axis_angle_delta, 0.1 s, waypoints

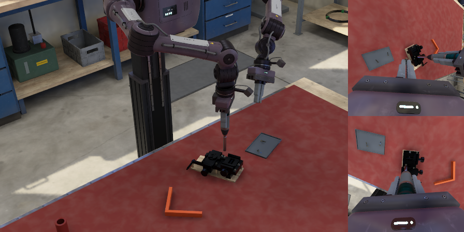R 500 -61 224, 1 0 -100, 57 -82 0, 34. L 489 116 241, 34 -47 -82, -10 -88 46, 3. Base. Camera 1619 -1061 1263, -68 47 -56, 59 80 -5

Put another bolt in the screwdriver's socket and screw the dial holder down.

right position: 0.0 0.0 0.0; rotation: -0.83 -0.53 0.17 0.3; gripper: 0.0
left position: -2.9 -2.2 3.1; rotation: -0.26 -0.77 -0.58 18.9; gripper: 0.0
base: 0.0 0.0 0.0
